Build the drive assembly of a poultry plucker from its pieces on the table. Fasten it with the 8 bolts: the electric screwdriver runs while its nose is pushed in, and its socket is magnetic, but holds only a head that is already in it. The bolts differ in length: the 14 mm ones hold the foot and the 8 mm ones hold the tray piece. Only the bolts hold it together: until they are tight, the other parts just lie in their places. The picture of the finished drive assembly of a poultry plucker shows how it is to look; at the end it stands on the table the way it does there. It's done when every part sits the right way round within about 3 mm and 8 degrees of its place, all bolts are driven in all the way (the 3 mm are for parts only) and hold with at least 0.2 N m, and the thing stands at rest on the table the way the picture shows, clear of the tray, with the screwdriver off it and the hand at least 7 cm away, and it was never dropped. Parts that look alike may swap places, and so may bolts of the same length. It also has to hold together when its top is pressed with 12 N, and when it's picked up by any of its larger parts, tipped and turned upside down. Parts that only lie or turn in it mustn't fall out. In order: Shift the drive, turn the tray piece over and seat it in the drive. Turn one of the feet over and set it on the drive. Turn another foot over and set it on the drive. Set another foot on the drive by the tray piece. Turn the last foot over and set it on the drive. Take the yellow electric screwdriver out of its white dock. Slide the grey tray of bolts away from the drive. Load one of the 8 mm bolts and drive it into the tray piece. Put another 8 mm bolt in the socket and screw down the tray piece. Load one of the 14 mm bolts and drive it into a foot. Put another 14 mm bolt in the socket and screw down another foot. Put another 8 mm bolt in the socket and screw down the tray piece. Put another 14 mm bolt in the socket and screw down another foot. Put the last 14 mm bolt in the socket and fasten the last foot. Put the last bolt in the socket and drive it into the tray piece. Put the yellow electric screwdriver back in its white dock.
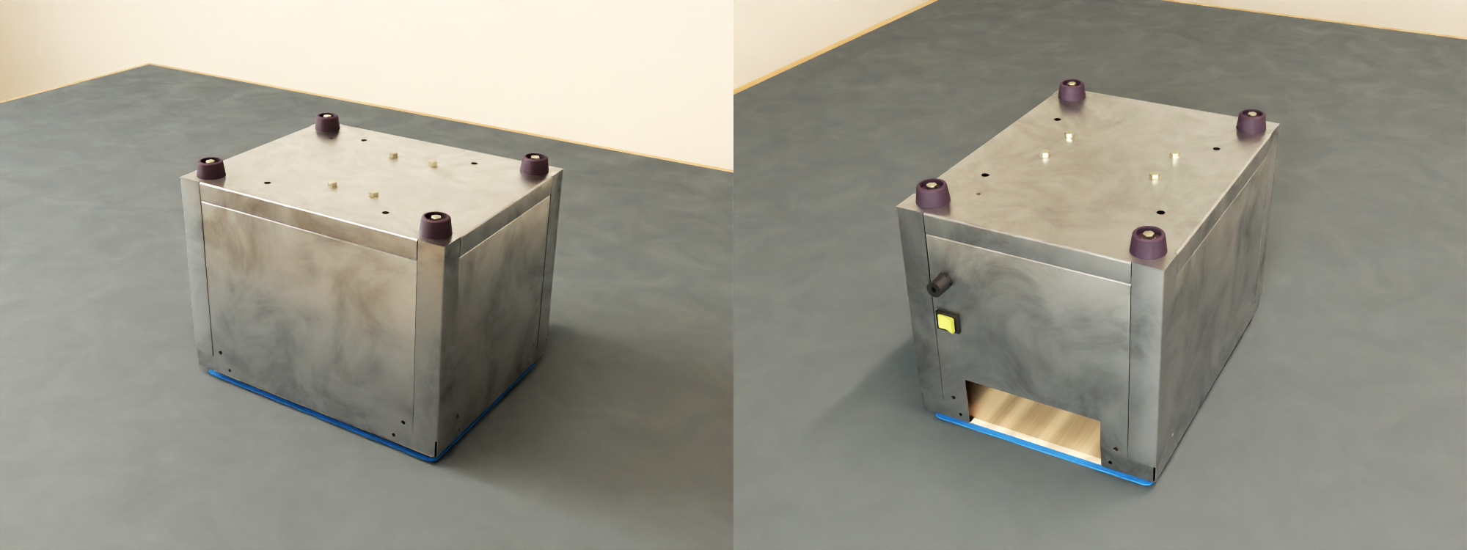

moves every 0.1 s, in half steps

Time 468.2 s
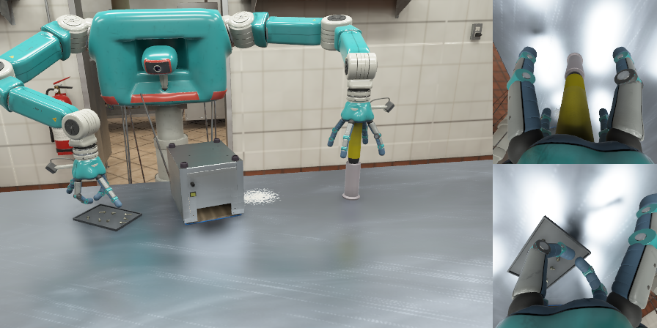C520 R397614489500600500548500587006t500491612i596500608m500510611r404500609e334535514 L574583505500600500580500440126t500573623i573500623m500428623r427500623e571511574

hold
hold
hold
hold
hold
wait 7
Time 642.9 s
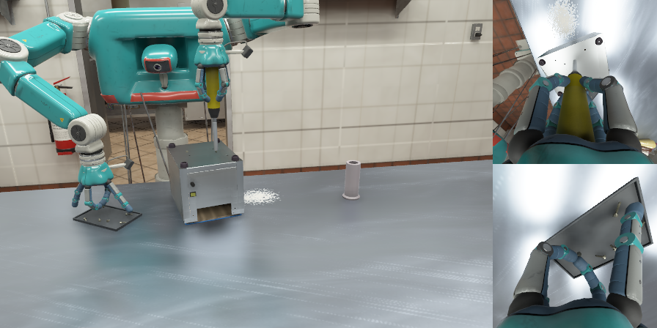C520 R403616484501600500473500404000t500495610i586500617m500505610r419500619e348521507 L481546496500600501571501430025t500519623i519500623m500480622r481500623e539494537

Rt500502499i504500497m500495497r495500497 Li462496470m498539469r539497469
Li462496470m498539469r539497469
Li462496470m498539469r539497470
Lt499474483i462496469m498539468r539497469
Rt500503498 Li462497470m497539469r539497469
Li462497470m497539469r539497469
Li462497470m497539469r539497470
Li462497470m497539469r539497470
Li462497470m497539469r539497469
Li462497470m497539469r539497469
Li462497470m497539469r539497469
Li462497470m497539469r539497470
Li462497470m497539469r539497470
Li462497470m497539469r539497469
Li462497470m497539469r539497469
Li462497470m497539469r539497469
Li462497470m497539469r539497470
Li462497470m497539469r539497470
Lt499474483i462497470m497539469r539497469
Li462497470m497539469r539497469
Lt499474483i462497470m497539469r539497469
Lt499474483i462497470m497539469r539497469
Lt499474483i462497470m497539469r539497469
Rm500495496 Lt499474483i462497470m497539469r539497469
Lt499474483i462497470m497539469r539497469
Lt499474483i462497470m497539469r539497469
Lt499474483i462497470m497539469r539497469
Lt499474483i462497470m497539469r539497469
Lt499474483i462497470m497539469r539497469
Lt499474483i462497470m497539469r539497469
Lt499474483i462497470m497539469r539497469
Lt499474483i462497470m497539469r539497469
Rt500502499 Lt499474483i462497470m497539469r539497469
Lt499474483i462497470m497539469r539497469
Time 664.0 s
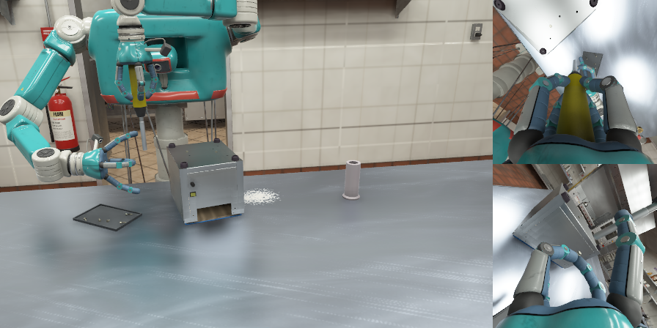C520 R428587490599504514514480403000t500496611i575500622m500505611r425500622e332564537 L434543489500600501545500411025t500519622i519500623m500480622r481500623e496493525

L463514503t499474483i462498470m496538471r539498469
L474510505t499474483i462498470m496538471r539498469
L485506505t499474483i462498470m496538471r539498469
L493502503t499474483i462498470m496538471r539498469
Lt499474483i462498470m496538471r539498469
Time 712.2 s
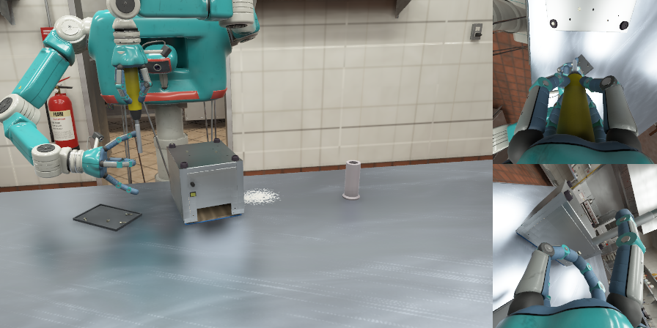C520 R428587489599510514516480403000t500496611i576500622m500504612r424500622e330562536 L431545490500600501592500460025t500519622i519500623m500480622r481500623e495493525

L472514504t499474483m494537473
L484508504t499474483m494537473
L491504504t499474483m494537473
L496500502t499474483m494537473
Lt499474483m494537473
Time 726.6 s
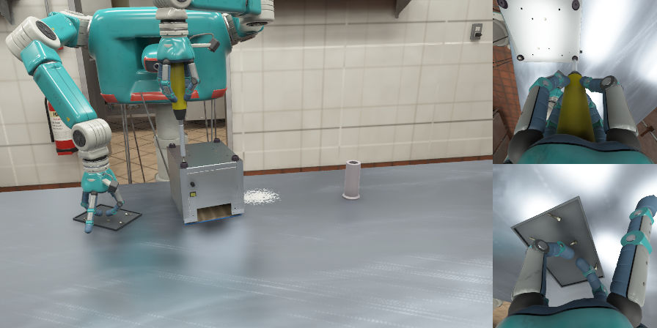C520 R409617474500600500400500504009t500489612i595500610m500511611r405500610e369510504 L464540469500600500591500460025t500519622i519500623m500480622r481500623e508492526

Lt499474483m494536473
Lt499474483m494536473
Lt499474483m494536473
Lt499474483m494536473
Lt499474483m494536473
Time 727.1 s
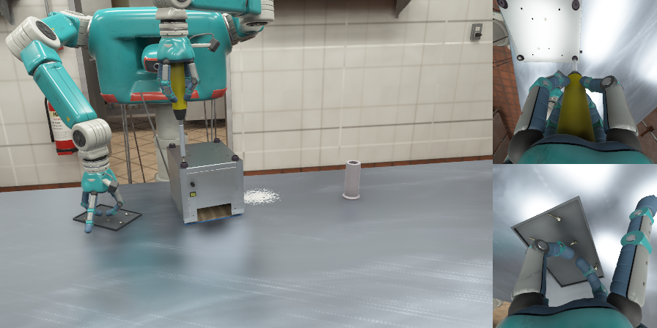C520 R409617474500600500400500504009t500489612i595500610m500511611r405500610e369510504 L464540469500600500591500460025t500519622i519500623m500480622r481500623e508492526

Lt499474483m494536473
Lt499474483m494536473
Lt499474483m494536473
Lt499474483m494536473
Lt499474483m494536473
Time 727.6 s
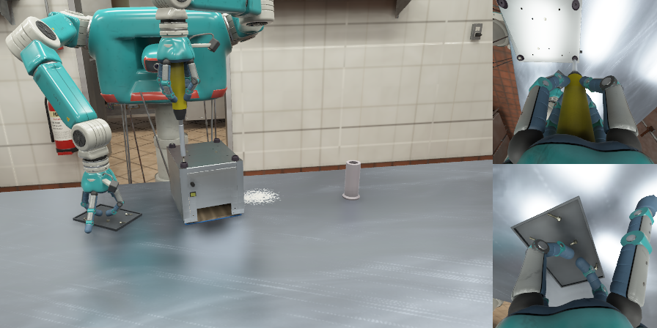C520 R409617474500600500400500504009t500489612i595500610m500511611r405500610e369510504 L464540469500600500591500460025t500519622i519500623m500480622r481500623e508492526

Lt499474483m494536473
Lt499474483m494536473
Lt499474483m494536473
Lt499474483m494536473
Lt499474483m494536473
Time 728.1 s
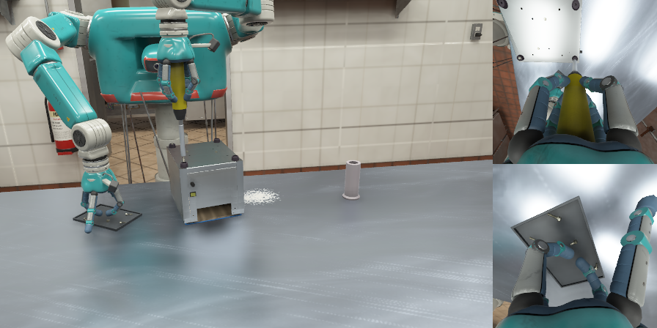C520 R409617474500600500400500504009t500489612i595500610m500511611r405500610e369510504 L464540469500600500591500460025t500519622i519500623m500480622r481500623e508492526

Lt499474483m494536473
Lt499474483m494536473
Lt499474483m494536473
Lt499474483m494536473
Lt499474483i463501471m494536473
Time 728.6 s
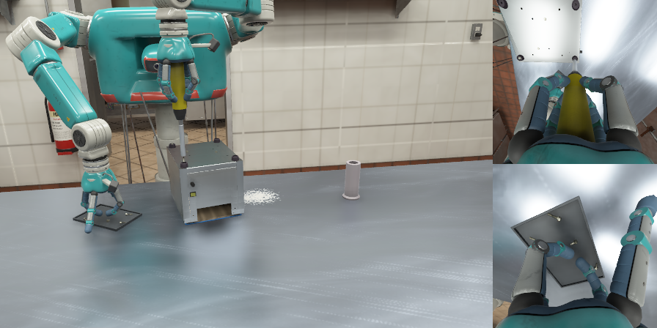C520 R409617474500600500400500504009t500489612i595500610m500511611r405500610e369510504 L464540469500600500591500460025t500519622i519500623m500480622r481500623e508492526

Lt499474483i463501471m494536473
Lt499474483i463501471m494536473
Lt499474483i463501471m494536473
Lt499474483i463501471m494536473
Lt499474483i463501471m494536473
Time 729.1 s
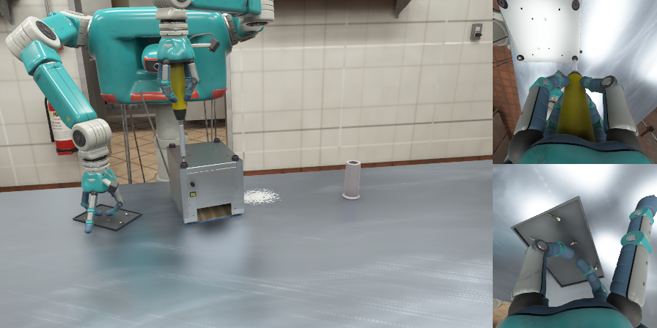C520 R409617474500600500400500504009t500489612i595500610m500511611r405500610e369510504 L464540469500600500591500460025t500519622i519500623m500480622r481500623e508492526

Lt499474483i463501471m494536473
Lt499474483i463501471m494536473
Lt499474483i463501471m494536473
Lt499474483i463501471m494536473
Lt499474483i463501471m494536473r539501469
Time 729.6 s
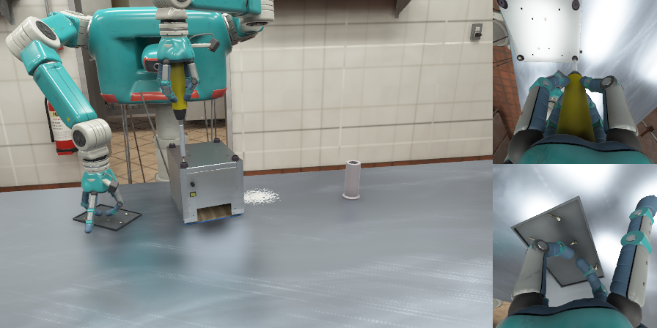C520 R409617474500600500400500504009t500489612i595500610m500511611r405500610e369510504 L464540469500600500591500460025t500519622i519500623m500480622r481500623e508492526

Lt499474483i463501471m494536473r539501469
Lt499474483i463501471m494536473r539501469
Lt499474483i463501471m494536473r539501469
Lt499474483i463501471m494536473r539501469
Lt499474483i463501471m494536473r539501469
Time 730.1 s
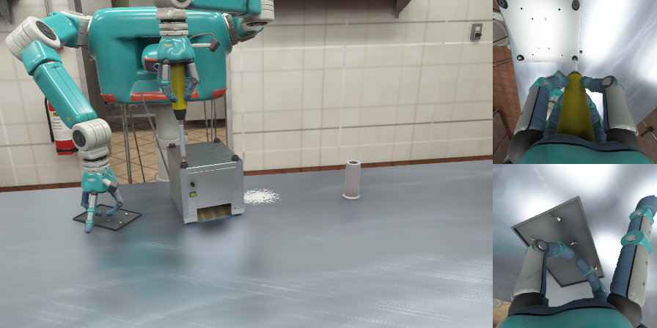C520 R409617474500600500400500504009t500489612i595500610m500511611r405500610e369510504 L464540469500600500591500460025t500519622i519500623m500480622r481500623e508492526

Lt499474483i463501471m494536473r539501469
Lt499474483i463501471m494536473r539501469
Lt499474483i463501471m494536473r539501469
Lt499474483i463501471m494536473r539501469
Lt499474483i463501471m494536473r539501469
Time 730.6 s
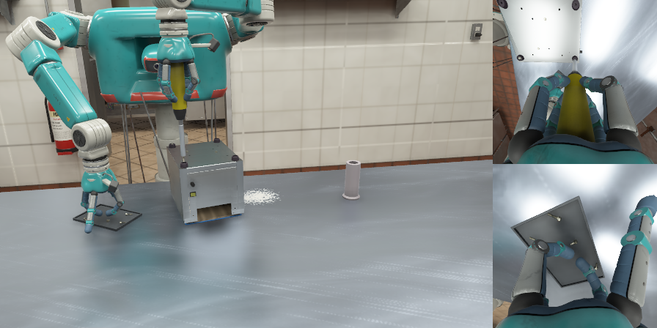C520 R409617474500600500400500504009t500489612i595500610m500511611r405500610e369510504 L464540469500600500591500460025t500519622i519500623m500480622r481500623e508492526

Lt499474483i463501471m494536473r539501469
Lt499474483i463501471m494536473r539501469
Lt499474483i463501471m494536473r539501469
Lt499474483i463501471m494536473r539501469
Lt499474483i463501471m494536473r539501469
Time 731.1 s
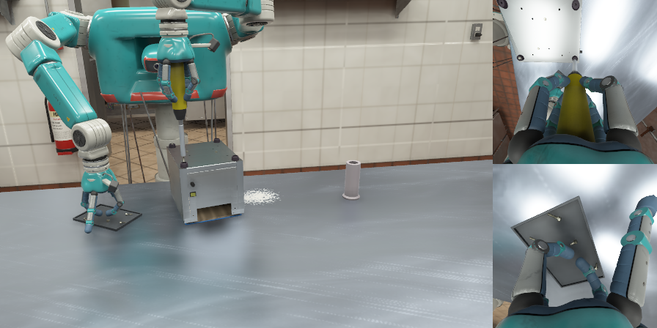C520 R409617474500600500400500504009t500489612i595500610m500511611r405500610e369510504 L464540469500600500591500460025t500519622i519500623m500480622r481500623e508492526

Lt499474483i463501471m494536473r539501469
Lt499474483i463501471m494536473r539501469
Lt499474483i463501471m494536473r539501469
Lt499474483i463501471m494536473r539501469
Lt499474483i463501471m494536473r539501469
Lt499474483i463501471m494536473
Lt499474483i463501471m494536473
Lt499474483i463501471m494536473
Lt499474483i463501471m494536473
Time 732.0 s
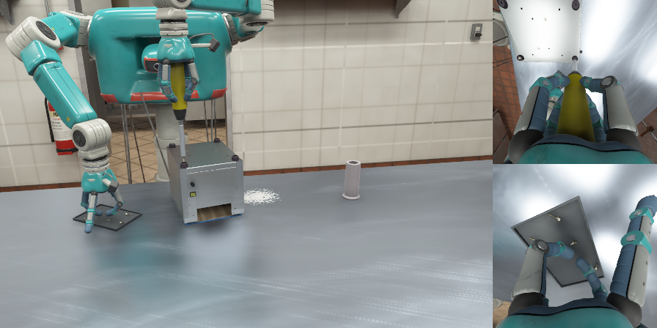C520 R409617474500600500400500504009t500489612i595500610m500511611r405500610e369510504 L464540469500600500591500460025t500519622i519500623m500480622r481500623e508492526

Lt499474483i463501471m494536473
Lt499474483i463501471m494536473
Lt499474483i463501471m494536473
Lt499474483i463501471m494536473
Lt499474483i463501471m494536473
Lt499474483i463501471m494536473
Lt499474483i463501471m494536473
Lt499474483i463501471m494536473
Lt499474483i463501471m494536473
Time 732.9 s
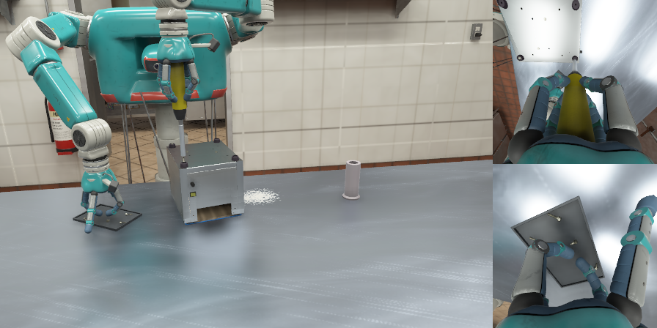C520 R409617474500600500400500504009t500489612i595500610m500511611r405500610e369510504 L464540469500600500591500460025t500519622i519500623m500480622r481500623e508492526

Lt499474483i463501471m494536473
Lt499474483i463501471m494536473
Lt499474483i463501471m494536473
Lt499474483i463501471m494536473
Lt499474483i463501471m494536473
Lt499474483i463501471m494536473
Lt499474483i463501471m494536473
Lt499474483i463501471m494536473
Lt499474483i463501471m494536473
Lt499474483i463501471m494536473
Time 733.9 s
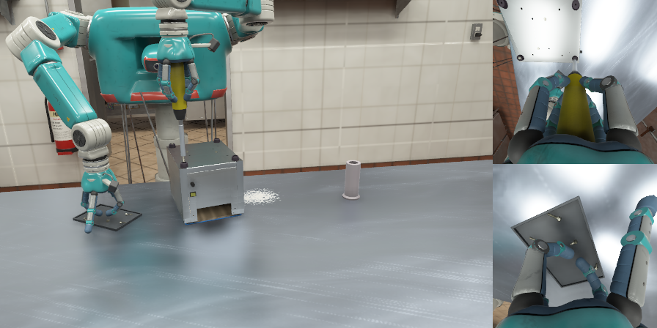C520 R409617474500600500400500504009t500489612i595500610m500511611r405500610e369510504 L464540469500600500591500460025t500519622i519500623m500480622r481500623e508492526

Lt499474483i463501471m494536473
Lt499474483i463501471m494536473
Lt499474483i463501471m494536473
Lt499474483i463501471m494536473
Lt499474483i463501471m494536473
Lt499474483i463501471m494536473
Lt499474483i463501471m494536473
Lt499474483i463501471m494536473
Lt499474483i463501471m494536473
Lt499474483i463501471m494536473
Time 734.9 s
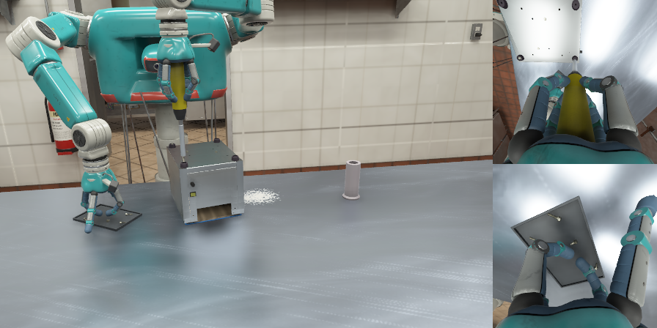C520 R409617474500600500400500504009t500489612i595500610m500511611r405500610e369510504 L464540469500600500591500460025t500519622i519500623m500480622r481500623e508492526

Lt499474483i463501471m494536473
Lt499474483i463501471m494536473
Lt499474483i463501471m494536473
Lt499474483i463501471m494536473
Lt499474483i463501471m494536473
R502496501 L499496502t499474483i463501471m494536473
R504496500500502500500 L499504502t499474483i463501471m494536473
R505498499500504500500 L500510500t499474483i463501471m494536473
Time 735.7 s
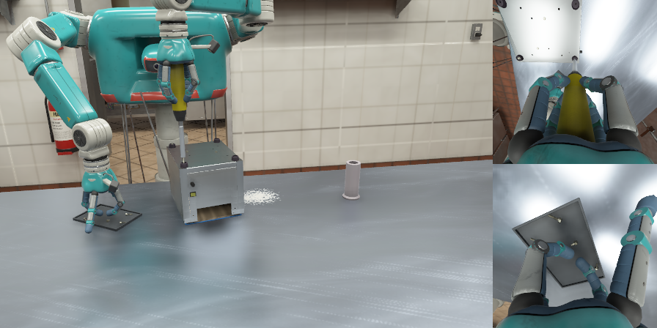C520 R410616474500600500400500505009t500489612i595500610m500511611r405500610e369511505 L464542469500600500591500460025t500519622i519500623m500480622r481500623e508492526

R509498496500506500500 L501508503t499474483i463501471m494536473
R512496496498508499500 L501500503t499474483i463501471m494536473r539501468
R512494496498506499500 Lt499474483i463501471m494536473
R508494498500504500500 Lt499474483i463501471m494536473r539501469
Lt499474483i463501471m494536473r539501469
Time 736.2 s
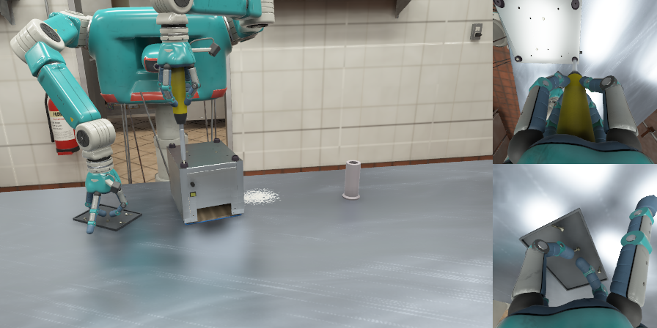C520 R412616472500600500401500510009t500489612i595500610m500511611r405500610e371512505 L464543469500600500591500460025t500519622i519500623m500480622r481500623e508493526

R500498500 Lt499474483i463501471m494536473r539501469
Lt499474483i463501471m494536473r539501468
Lt499474483i463501471m494536473r539501468
Lt499473483i463501471m494536473r539501469
Lt499474483i463501471m494536473r539501469
Lt499474483i463501471m494536473r539501469
Lt499474483i463501471m494536473r539501468
Lt499473483i463501471m494536473r539501468
Lt499473483i463501471m494536473r539501469
Lt499474483i463501471m494536473r539501469
Lt499474483i463501471m494536473r539501469
Lt499474483i463501471m494536473r539501468
Lt499473483i463501471m494536473r539501468
Lt499473483i463501471m494536473r539501469
Lt499474483i463501471m494536473r539501469
Lt499474483i463501471m494536473r539501469
Lt499474483i463501471m494536473r539501468
Lt499473483i463501471m494536473r539501468
Lt499473483i463501471m494536473r539501469
Lt499474483i463501471m494536473r539501469
Lt498474483i463501471m494536473r539501469
Lt498473483i463501471m493536473r539501468
Lt498473483i463501471m493536473r539501468
Lt498473483i463501471m493536473r539501469
Lt498474483i463501471m493536473r539501469
Lt498474483i463501471m493536473r539501469
Lt498473483i463501471m493536473r539501468
Lt498473483i463501471m493536473r539501468
Lt498473483i463501471m493536473r539501469
Lt498474483i463501471m493536473r539501469
Lt498474483i463501471m493536473r539501469
Lt498473483i463501471m493536473r539501468
Lt498473483i463501471m493536473r539501468
Lt498473483i463501471m493536473r539501469
Lt498474483i463501471m493536473r539501469
Lt498473483i463501472m493536474r539501469
Lt498473483i463501472m493536474r539501469
Lt498473483i463501471m493536473r539501468
Lt498474483i463501471m493536473r539501468
Lt498473483i463501472m493536474r539501469
Lt498473483i463501471m493536473r539501469
Lt498473483i463501472m493536474r539501469
Lt498473483i463501471m493536473r539501468
Lt498473483i463501471m493536473r539501468
Lt498473483i463501472m493536474r539501469
Lt498473483i463501471m493536473r539501469
Lt498473483i463501472m493536474r539501469
Lt498473483i463501472m493536474r539501469
Lt498473483i463501472m493536474r539501469
Lt498473483i463501471m493536473r539501468
Lt498473483i463501471m493536473r539501468
Lt498473483i463501472m493536474r539501469
Lt498473483i463501471m493536473r539501469
Lt498473483i463501472m493536474r539501469
Lt498473483i463501472m493536474r539501469
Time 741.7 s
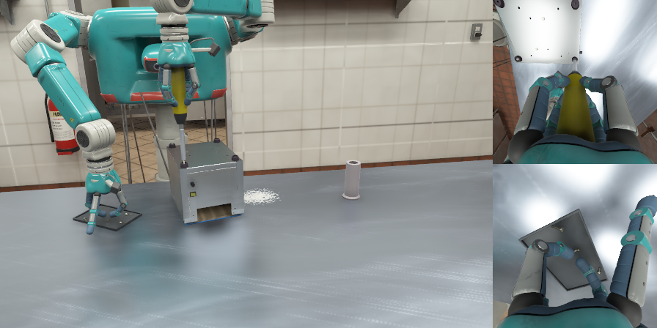C520 R412616472500600500401500510009t500489612i595500610m500511611r405500610e371512505 L464543469500600500591500460025t500519622i519500623m500480622r481500623e508493526

Lt498473483i463501472m493536474r539501469
Lt498473483i463501471m493536473r539501468
Lt498473483i463501471m493536473r539501468
Lt498473483i463501472m493536474r539501469
Lt498473483i463501472m493536474r539501469
Lt498473483i463501472m493536474r539501469
Lt498473483i463501472m493536474r539501469
Lt498473483i463501472m493536474r539501469
Lt498473483i463501472m493536474r539501469
Lt498473483i463501472m493536474r539501469
Lt498473483i463501472m493536474r539501469
Lt498473483i463501472m493536474r539501469
Lt498473483i463501472m493536474r539501469
Lt498473483i463501472m493536474r539501469
Lt498473483i463501472m493536474r539501469
L498498503t498473483i463501472m493536474r539501469
L498504503t498473483i463501472m493536474r539501469
R501500503 L498506503t498473483i463501472m493536474r539501469
R500506504 L498502503t498473483i463501472m493536474r539501469
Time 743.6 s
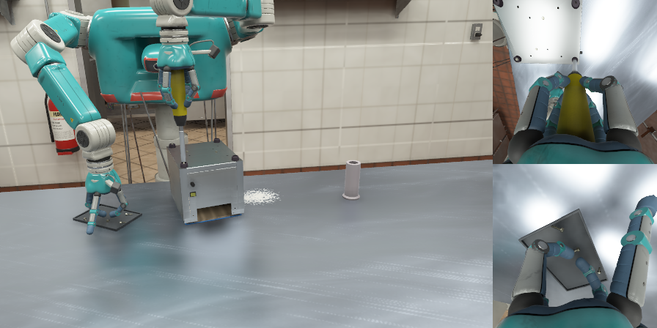C520 R412616472500600500401500510009t500489612i595500610m500511611r405500610e372512505 L464544469500600500591500460025t500519622i519500623m500480622r481500623e508494526

R498510503 Lt498473483i463501471m493536473r539501468
R499512502 Lt498473483i463501472m493536474r539501469
R499510502 Lt498473483i464501472m493536474r539501469
R499508502 Lt498473483i463501472m493536474r539501469
Lt498473483i463501472m493536474r539501469
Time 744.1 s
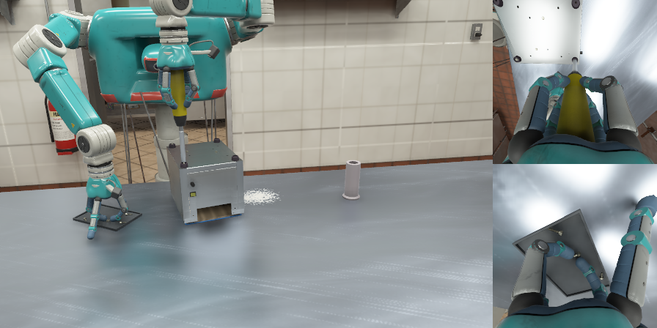C520 R412620472500600500401500510008t500489611i595500610m500511611r405500610e372516505 L464544469500600500591500460025t500519622i519500623m500480622r481500623e508494526

R501500503 Lt498473483i464501472m493536474r539501469
Rt500502500i502500498m500498500 Lt498473483i464501472m493536474r539501469
Rt500505500m500495500 Lt498473483i464501472m493536474r539501469
R499500502 Lt498473483i464501472m493536474r539501469
Rt500505500m500495500 Lt498473483i464501472m493536474r539501469
R498500503t500504501m500496501 Lt498473483i464501472m493536474r539501469
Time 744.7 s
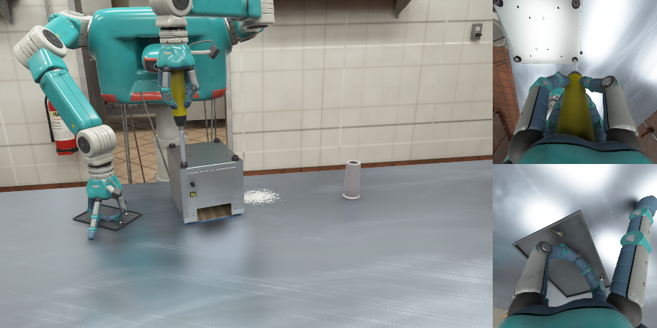C520 R412620472500600500401500510000t500494611i594500610m500506611r405500610e372516505 L463544470500600500591500460025t500519622i519500623m500480622r481500623e508494526

Rt500502499i502500499m500497498r499500499 Lt498473483i464501472m493536474r539501469
Rt500502497i499500500m500495496r501500501 Lt498473483i464501472m493536474r539501469
R499496502i499500501m500495495r502500501 Lt498473483i464501472m493536474r539501469
R499486502i496500503r502500502 Lt498473483i464501472m493536474r539501469
R499476502t500504498i495500504m500494496r502500502 Lt498473483i464501472m493536474r539501469
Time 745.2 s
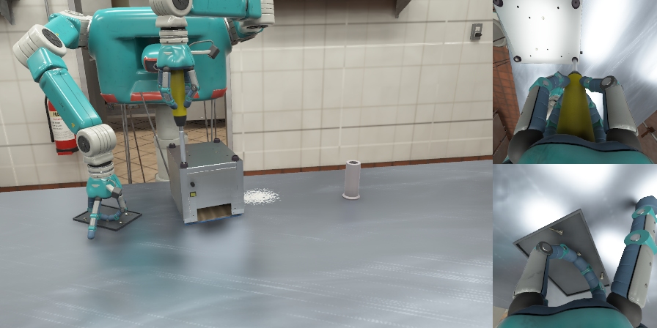C520 R412619473500600500401500510000t500494610i593500611m500506610r408500612e372515505 L463544469500600500591500460025t500519622i519500623m500480622r481500623e508494526

R499474502t500505497m500493495r505500504 Lt498473483i464501472m493536474r539501469
R499480502i495500504r504500503 Lt498473483i464501472m493536474r539501469
Rt500506496i495500503m500491494 Lt498473483i464501472m493536474r539501469
Rt500506495i496500503m500490492r503500502 Lt498473483i464501472m493536474r539501469
Rt500507495i497500502m500489492r504500502 Lt498473483i464501472m493536474r539501469
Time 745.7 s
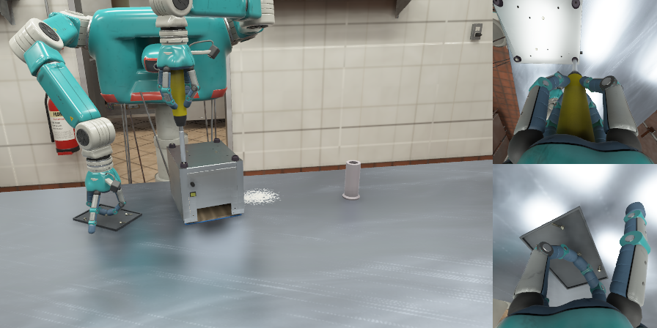C520 R412616473500600500401500510000t500495611i586500617m500506611r412500615e371511505 L464544469500600500591500460025t500519622i519500623m500480622r481500623e508494526

Rt500508494i496500502m500488491r504500503 Lt498473483i464501472m493536474r539501469
Ri497500502m500487490r505500503 Lt498473483i464501472m493536474r539501469
Rt500508493i497500502r506500503 Lt498473483i464501472m493536474r539501469
Ri496500502m500487489r503500502 Lt498473483i464501472m493536474r539501469
Ri497500501r503500502 Lt498473483i464501472m493536474r539501469
Ri498500501r504500502 Lt498473483i464501472m493536474r539501469
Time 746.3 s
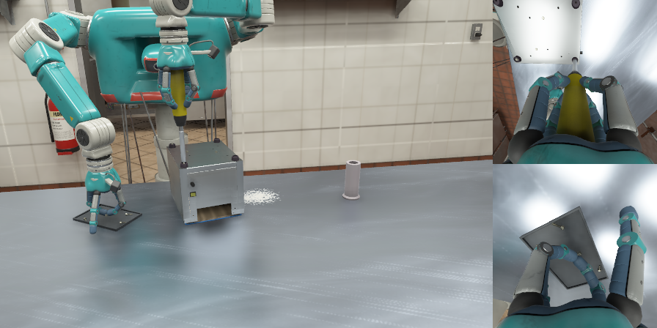C520 R412616473500600500401500510000t500495611i580500620m500506611r418500619e371512505 L463544469500600500591500460025t500519622i519500623m500480622r481500623e508494526

Ri497500501r502500501 Lt498473483i464501472m493536474r539501469
Ri496500502 Lt498473483i464501472m493536474r539501469
Ri497500501r501500500 Lt498473483i464501472m493536474r539501469
Ri498500501r501500500 Lt498473483i464501472m493536474r539501469
Lt498473483i464501472m493536474r539501469
Rr502500501 Lt498473483i464501472m493536474r539501469
Lt498473483i464501472m493536474r539501469
Rr502500501 Lt498473483i464501472m493536474r539501469
Lt498473483i464501472m493536474r539501469
Lt498473483i464501472m493536474r539501469
Lt498473483i464501472m493536474r539501469
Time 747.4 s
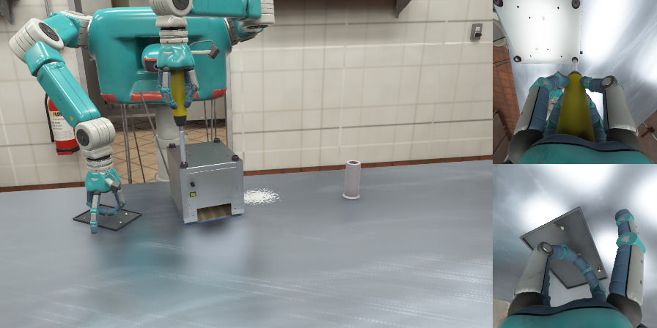C520 R412616473500600500401500510000t500495611i576500622m500506611r424500622e371512505 L463544469500600500591500460025t500519622i519500623m500480622r481500623e508494526

Lt498473483i464501472m493536474r539501469
Lt498473483i464501472m493536474r539501469
Lt498473483i464501472m493536474r539501469
Lt498473483i464501472m493536474r539501469
Lt498473483i464501472m493536474r539501469
Lt498473483i464501472m493536474r539501469
Lt498473483i464501472m493536474r539501469
Lt498473483i464501472m493536474r539501469
Lt498473483i464501472m493536474r539501469
Lt498473483i464501472m493536474r539501469
Lt498473483i464501472m493536474r539501469
Lt498473483i464501472m493536474r539501469
Lt498473483i464501472m493536474r539501469
Lt498473483i464501472m493536474r539501469
Lt498473483i464501472m493536474r539501469
Lt498473483i464501472m493536474r539501469
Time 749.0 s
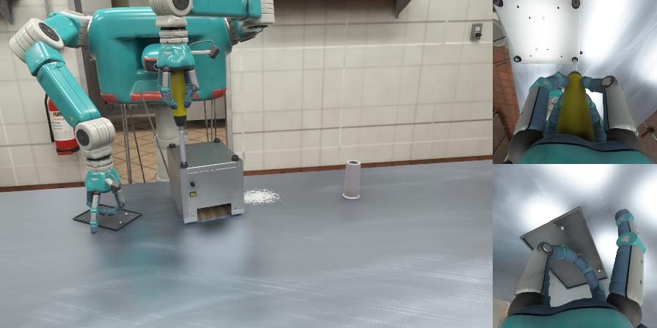C520 R412616473500600500401500510000t500495611i576500622m500506611r424500622e371512505 L463544469500600500591500460025t500519622i519500623m500480622r481500623e508494526

Lt498473483i464501472m493536474r539501469
Lt498473483i464501472m493536474r539501469
Lt498473483i464501472m493536474r539501469
Lt498473483i464501472m493536474r539501469
Lt498473483i464501472m493536474r539501469
Lt498473483i464501472m493536474r539501469
Lt498473483i464501472m493536474r539501469
Lt498473483i464501472m493536474r539501469
Lt498473483i464501472m493536474r539501469
Lt498473483i464501472m493536474r539501469
Lt498473483i464501472m493536474r539501469
Lt498473483i464501472m493536474r539501469
Lt498473483i464501472m493536474r539501469
Lt498473483i464501472m493536474r539501469
Lt498473483i464501472m493536474r539501469
Lt498473483i464501472m493536474r539501469
Lt498473483i464501472m493536474r539501469
Lt498473483i464501472m493536474r539501469
Lt498473483i464501472m493536474r539501469
Lt498473483i464501472m493536474r539501469
Lt498473483i464501472m493536474r539501469
Lt498473483i464501472m493536474r539501469
Lt498473483i464501472m493536474r539501469
Lt498473483i464501472m493536474r539501469
Lt498473483i464501472m493536474r539501469
Lt498473483i464501472m493536474r539501469
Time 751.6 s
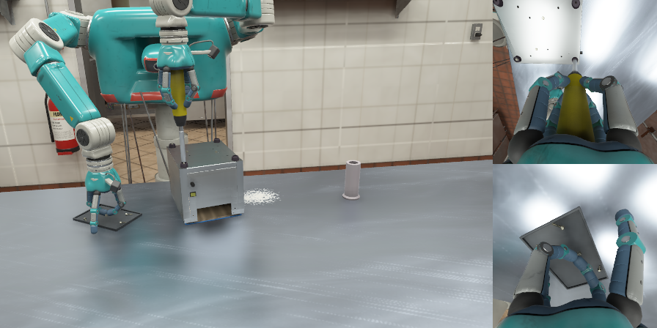C520 R412616473500600500401500510000t500495611i576500622m500506611r424500622e371512505 L463544469500600500591500460025t500519622i519500623m500480622r481500623e508494526

Lt498473483i464501472m493536474r539501469
Lt498473483i464501472m493536474r539501469
Lt498473483i464501472m493536474r539501469
Lt498473483i464501472m493536474r539501469
Lt498473483i464501472m493536474r539501469
Lt498473483i464501472m493536474r539501469
Rt500508494 Lt498473483i464501472m493536474r539501469
Lt498473483i464501472m493536474r539501469
Lt498473483i464501472m493536474r539501469
Lt498473483i464501472m493536474r539501469
Lt498473483i464501472m493536474r539501469
Lt498473483i464501472m493536474r539501469
Lt498473483i464501472m493536474r539501469
Lt498473483i464501472m493536474r539501469
Lt498473483i464501472m493536474r539501469
R501492503498498499500 L499500502t498473483i464501472m493536474r539501469
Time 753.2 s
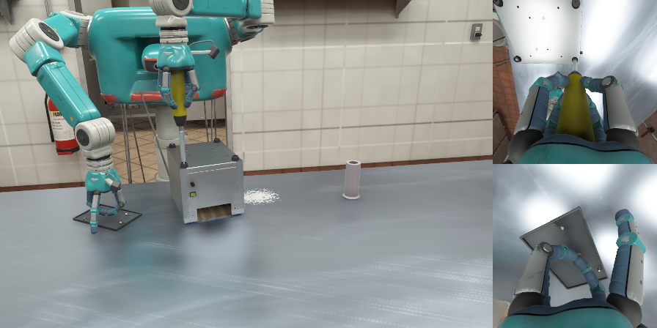C520 R412616473500600500401500510000t500495611i576500622m500506611r424500622e371512505 L463544469500600500591500460025t500519622i519500623m500480622r481500623e508494526

R501482503500494496500 L501506503t498473483i464501472m493536474r539501469
R502472504500484488500 L501510503t498473483i464501472m493536474r539501469
R503466507499470478500 L499510502t498473482i464501472m493536473r539501469
R505464510498458468500e432484496 L499510502t498473483i464501472m493536474r539501469
R506466513496448460500 Lt498473483i464501472m493536474r539501469
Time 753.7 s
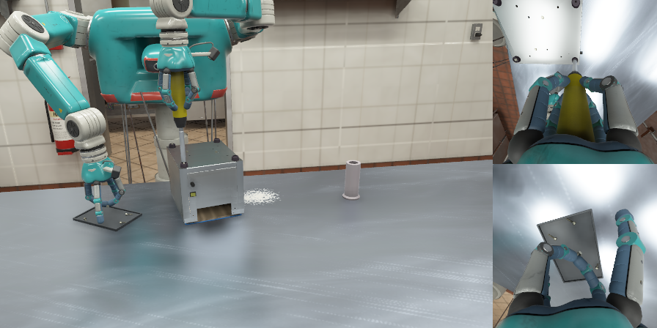C520 R413609474515599501402515489000t500495611i576500622m500506611r424500622e361507504 L463545470500600500591500460025t500519622i519500623m500480622r481500623e508495526

R508466514492444455500 Lt498473483i464501472m493536474r539501469
R508466514489444453500 Lt498473482i464501472m493536473r539501469
R509466515483446455500 Lt498473483i464501472m493536474r539501469
R511466513479448454500 L502506501t498473483i464501472m493536474r539501469
R511466513475450452500 Lt498473483i464501472m493536474r539501469
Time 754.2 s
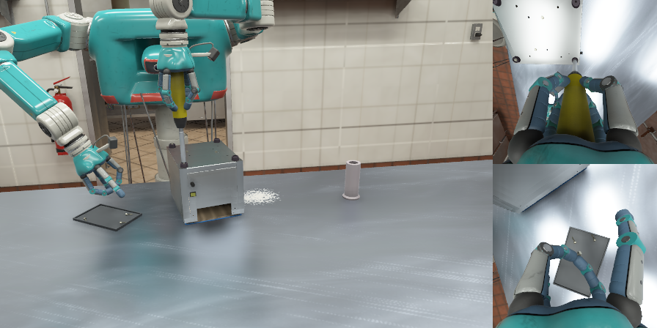C520 R417600478553585506434546441000t500495611i576500622m500506611r424500622e337517508 L464545470500600500591500460025t500519622i519500623m500480622r481500623e508495526

R508468514471452452500 L501506503t498473483i464501472m493536474r539501469
R509470515466456451500 Lt498473483i464501472m493536474r539501469
R512470515464458452500m500486488e463570541 L501506503t498473482i464501472m493536473r539501469
R515474518459462452500 Lt498473482i464501472m493536473r539501469
R518478520456466450500 Lt498473482i464501472m493536473r539501469
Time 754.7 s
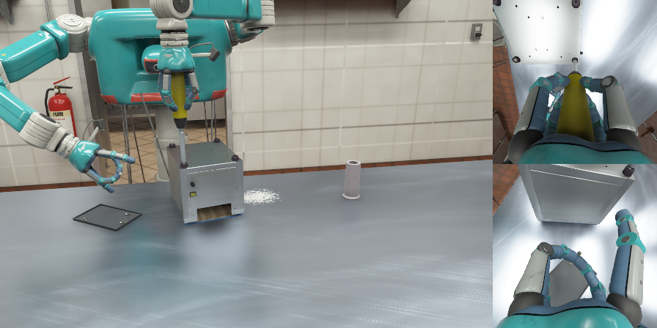C520 R420592481580560510480542411000t500495611i576500622m500506611r424500622e325536519 L464545470500600500591500460025t500519622i519500623m500480622r481500623e509495526

R520482524454472449500 Lt498473482i464501472m493536473r539501469
R520486524453476450500 Lt498473482i464501472m493536473r539501469
R521488527453480450500 L501506503t498473482i464501472m493536473r539501469
R519488526454484453500e526570546 Lt498473482i464501472m493536473r539501469
R516490519460490462500 L501508503t498473482i464501472m493536473r539501469
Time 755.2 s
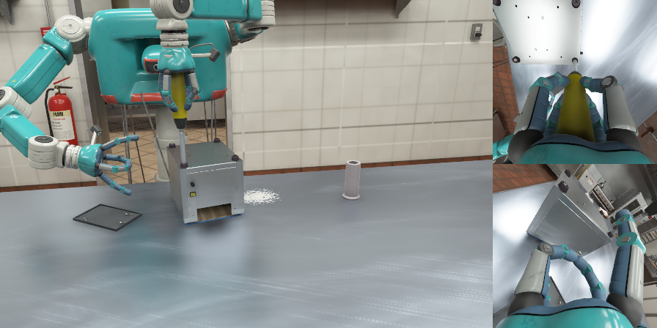C520 R426588488597520513514496401000t500495611i576500622m500506611r424500622e328558533 L464546470500600500591500460025t500519622i519500623m500480622r481500623e509495526

R513492513471494471500 Lt498473482i464501472m493536473r539501469
R508496510484496483500 Lt498473482i464501472m493536473r539501469
R504496505494498494500 Lt498473483i464501473m493536474r539501470
R500496500498500499500 Lt498473483i464501473m493536474r539501470
Rt500507494 Lt498473482i464501472m493536473r539501469
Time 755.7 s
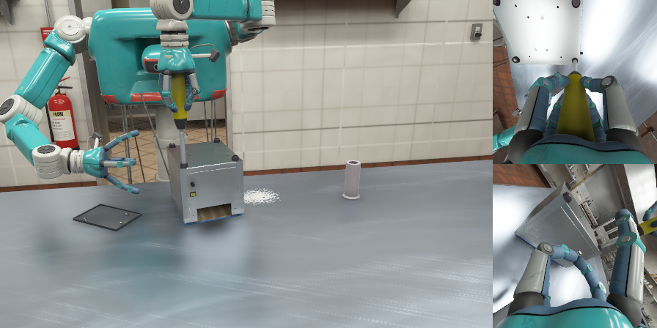C520 R428587490599508514515480403000t500496611i576500622m500506611r424500622e331563537 L464546470500600500591500460025t500519622i519500623m500480622r481500623e509495526

Lt498473482i464501472m493536473r539501469
L499508502t498473482i464501472m493536473r539501469
Lt498473482i464501472m493536473r539501469
L501506503t498473483i464501472m493536474r539501469
Lt498473483i464501472m493536474r539501469
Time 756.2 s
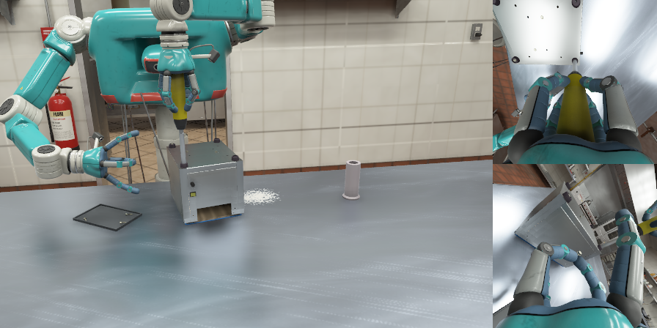C520 R428587490599508514515480403000t500495611i576500622m500506611r424500622e331563537 L464546470500600500591500460025t500519622i519500623m500480622r481500623e509495526

Lt498473483i464501473m493536474r539501470
Lt498473482i464501472m493536473r539501469
Lt498473482i464501472m493536473r539501469
Lt498473482i464501472m493536473r539501469
Lt498473482i464501472m493536473r539501469
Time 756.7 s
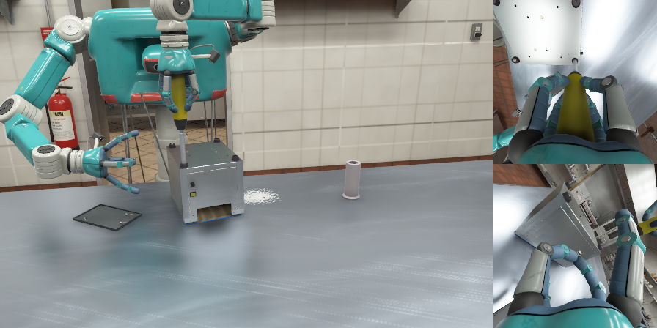C520 R428587490599508514515480403000t500495611i576500622m500506611r424500622e331563537 L464546470500600500591500460025t500519622i519500623m500480622r481500623e509495526

Lt498473482i464501472m493536473r539501469
Lt498473482i464501472m493536473r539501469
Lt498473483i464501473m493536474r539501470
L500506500t498473483i464501473m493536474r539501470
Lt498473483i464501473m493536474r539501470
